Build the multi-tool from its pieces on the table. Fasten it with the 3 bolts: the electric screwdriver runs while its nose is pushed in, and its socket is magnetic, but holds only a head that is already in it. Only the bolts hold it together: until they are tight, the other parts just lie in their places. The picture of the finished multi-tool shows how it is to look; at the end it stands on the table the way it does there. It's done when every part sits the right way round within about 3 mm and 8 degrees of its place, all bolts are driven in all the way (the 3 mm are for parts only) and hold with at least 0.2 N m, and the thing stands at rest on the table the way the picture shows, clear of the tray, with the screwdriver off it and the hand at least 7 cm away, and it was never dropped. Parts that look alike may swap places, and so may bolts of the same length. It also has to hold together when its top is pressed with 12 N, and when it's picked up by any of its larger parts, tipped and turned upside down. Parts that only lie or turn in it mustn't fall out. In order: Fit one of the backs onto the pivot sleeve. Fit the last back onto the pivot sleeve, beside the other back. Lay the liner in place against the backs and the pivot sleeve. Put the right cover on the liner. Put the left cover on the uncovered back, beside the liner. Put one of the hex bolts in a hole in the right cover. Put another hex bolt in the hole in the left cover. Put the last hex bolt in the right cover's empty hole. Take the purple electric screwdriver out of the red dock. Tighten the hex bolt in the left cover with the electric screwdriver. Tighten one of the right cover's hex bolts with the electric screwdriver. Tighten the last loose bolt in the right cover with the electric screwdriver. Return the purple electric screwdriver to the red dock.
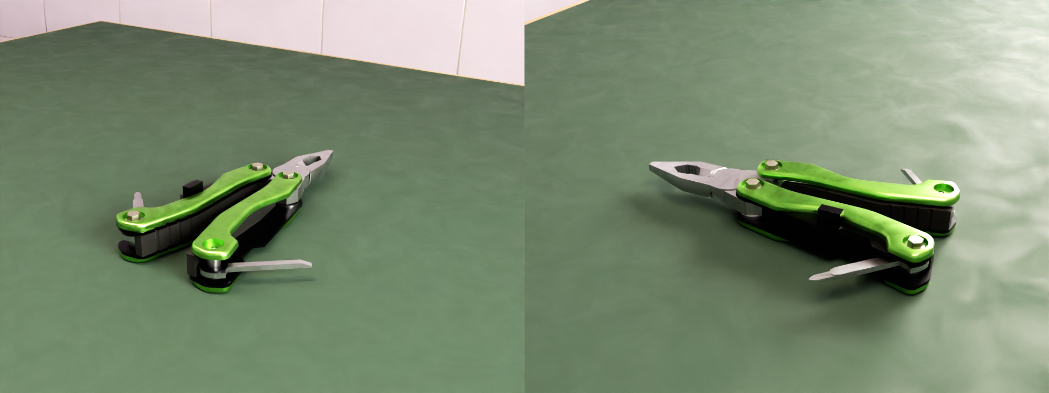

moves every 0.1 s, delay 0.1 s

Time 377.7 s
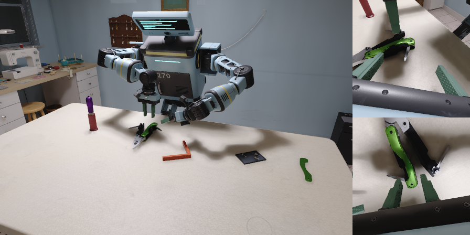C524 R463628539497600500409498541038e403556581 L493630529435551557573522564110e587573540

hold
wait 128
B500502499
B501506495
B503513491
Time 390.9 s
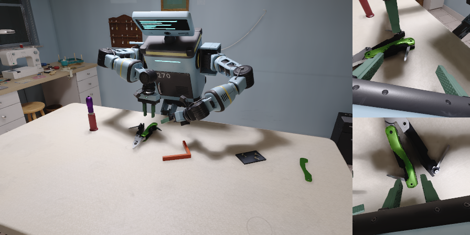C524 R463628539497600500409498541038e403556582 L493630528436551557574522564110e587573539

B504519486
B505524482
B507528479
B508532477
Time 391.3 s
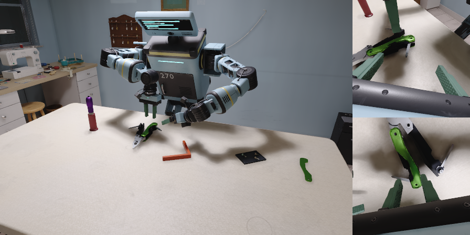C524 R466628536497600500411498546038e408556581 L496630524438551560577522560110e590573529

B508534476
B508535474
B507534475
B507533476
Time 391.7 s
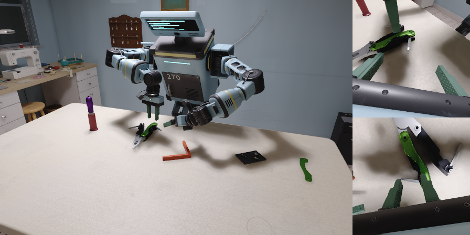C524 R471628530497600500415498552038e416556580 L499630516443551565581522554110e593573514

R500500500 B507530478
B506526480
B505521484
B504516488
